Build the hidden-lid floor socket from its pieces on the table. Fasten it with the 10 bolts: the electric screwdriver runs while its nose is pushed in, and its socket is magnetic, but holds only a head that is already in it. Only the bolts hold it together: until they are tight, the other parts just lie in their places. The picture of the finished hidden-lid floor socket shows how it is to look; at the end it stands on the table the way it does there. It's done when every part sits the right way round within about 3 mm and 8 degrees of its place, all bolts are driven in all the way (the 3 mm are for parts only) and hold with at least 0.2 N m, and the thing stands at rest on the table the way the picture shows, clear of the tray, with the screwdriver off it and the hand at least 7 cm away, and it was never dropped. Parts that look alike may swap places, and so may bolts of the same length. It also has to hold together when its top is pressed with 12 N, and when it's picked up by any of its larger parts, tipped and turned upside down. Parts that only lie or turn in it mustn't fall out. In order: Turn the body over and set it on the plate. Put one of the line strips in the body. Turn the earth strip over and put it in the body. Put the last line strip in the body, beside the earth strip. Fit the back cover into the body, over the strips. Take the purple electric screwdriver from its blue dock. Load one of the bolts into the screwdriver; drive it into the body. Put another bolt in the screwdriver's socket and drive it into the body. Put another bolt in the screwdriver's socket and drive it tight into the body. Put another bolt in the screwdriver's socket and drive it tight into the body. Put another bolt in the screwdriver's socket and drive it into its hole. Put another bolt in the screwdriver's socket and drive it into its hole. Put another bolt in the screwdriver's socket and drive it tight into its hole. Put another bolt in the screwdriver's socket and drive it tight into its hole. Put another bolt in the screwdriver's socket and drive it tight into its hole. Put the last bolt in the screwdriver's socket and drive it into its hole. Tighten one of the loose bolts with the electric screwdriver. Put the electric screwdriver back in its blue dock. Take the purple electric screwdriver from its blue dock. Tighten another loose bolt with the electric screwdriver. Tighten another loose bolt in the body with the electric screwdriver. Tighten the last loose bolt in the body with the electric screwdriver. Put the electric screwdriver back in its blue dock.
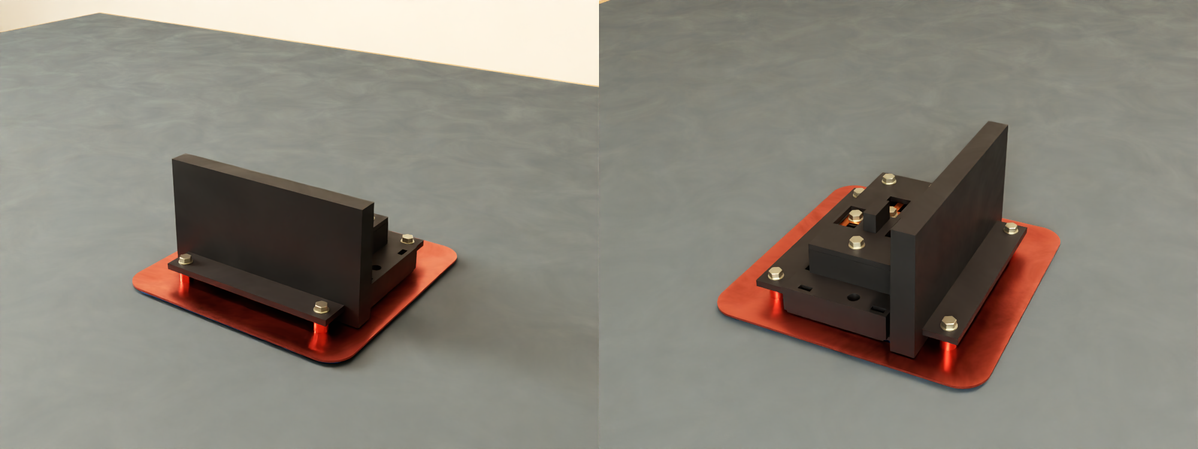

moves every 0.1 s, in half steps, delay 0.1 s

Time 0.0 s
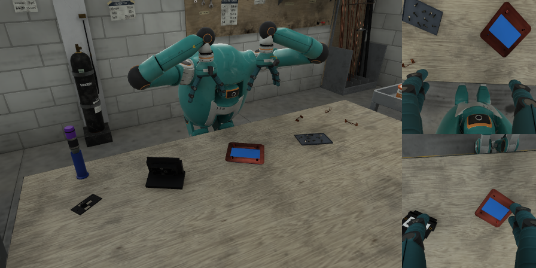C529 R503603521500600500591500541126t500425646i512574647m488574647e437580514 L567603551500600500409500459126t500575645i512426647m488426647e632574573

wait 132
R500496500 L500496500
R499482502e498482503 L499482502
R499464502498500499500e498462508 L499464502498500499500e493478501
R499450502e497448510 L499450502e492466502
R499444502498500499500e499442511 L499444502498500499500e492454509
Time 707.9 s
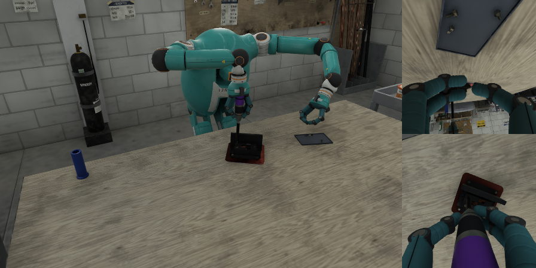C529 R535622513502600505598497521020t500480645i512516646m488520645e460566524 L618646534448575460550489414007t500513629i512489631m488489631e659579629

L536506486540440498500e487454465
L537504484539438497500
L537504484537438496500
L535504483532436495500
L534510485529434493500
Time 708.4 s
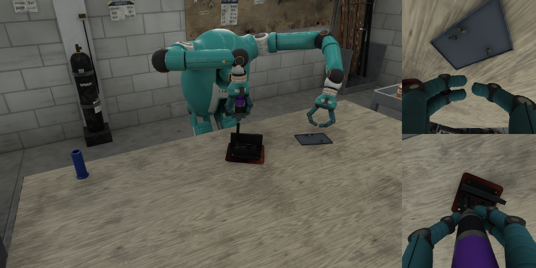C529 R535621513502600504598497521020t500480645i512516646m488520645e460566524 L630648529473591468592514462007t500513629i512489631m488489631e654567617

L527514488525440493500
L519520490519450495500
L512526495514464496500
L505524498506480497500
L503518499502492497500
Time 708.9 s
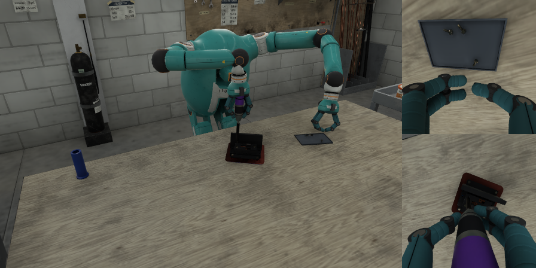C529 R535622513502600505598497521020t500480645i512516646m488520645e460566524 L635653527488596475599513503007t500513629i512489631m488489631e650565609

L502510501501498498500
L500502500
L500500500
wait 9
R501498503
R502500504
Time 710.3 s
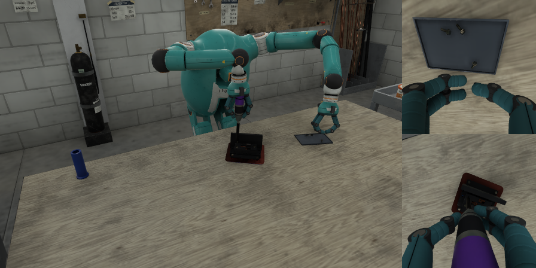C529 R535622513502600505598497521020t500480645i512516646m488520645e460566524 L636655527490596476599512505007t500513629i512489631m488489631e649566608

R502502504
R502504504
R502504501
R500504500
R500504500
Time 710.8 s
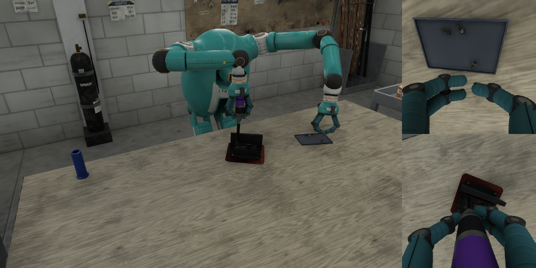C529 R535623513502600505598497521020t500480645i512516646m488520645e461567524 L636655527490596476599512505007t500513629i512489631m488489631e649566608

R500504500
R502504501
R501504503
R499504502
R500502500
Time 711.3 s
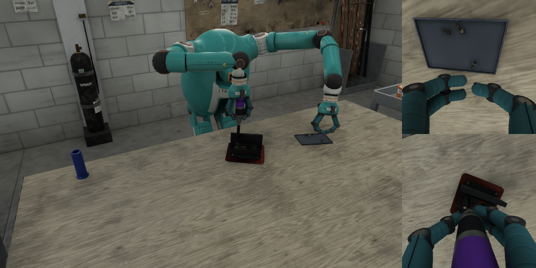C529 R535624514502600504598497521020t500480645i512516646m488520645e461568524 L636655527490596476599512505007t500513629i512489631m488489631e649566608

R500502500
R502504501
R500498500
hold
hold
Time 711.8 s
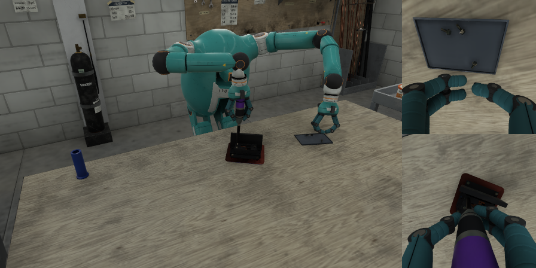C529 R535625514502600504598497521020t500480645i512516646m488520645e461568524 L635655527490596476599512505007t500513629i512489631m488489631e649566608

hold
hold
hold
hold
hold
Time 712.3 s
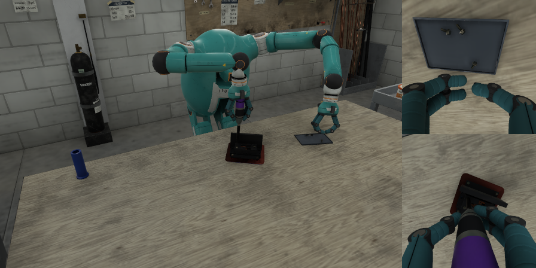C529 R535625513502600505598497521020t500480645i512516646m488520645e461568524 L635655527490596476599512505007t500513629i512489631m488489631e649566608

hold
hold
R500500504
R500502504
R497502501
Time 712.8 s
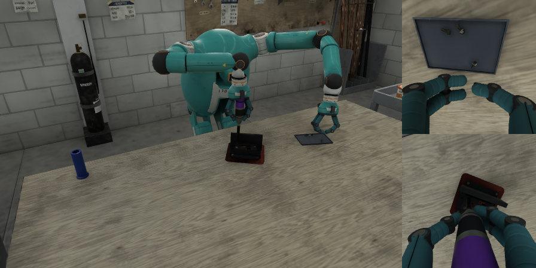C529 R535625514502600504598497521020t500480645i512516646m488520645e461568524 L636655527490596476599512505007t500513629i512489631m488489631e649565608

hold
R498502499
R499502497
R502502497
R504502498
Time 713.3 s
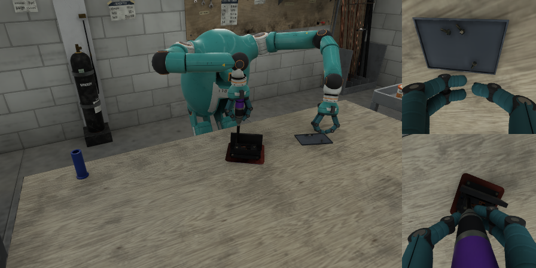C529 R535625513502600504598497521020t500480645i512516646m488520645e460568524 L636655527490596476599512505007t500513629i512489631m488489631e649566608

R504502500
R502500504
R502500505
R500500504
R498502503
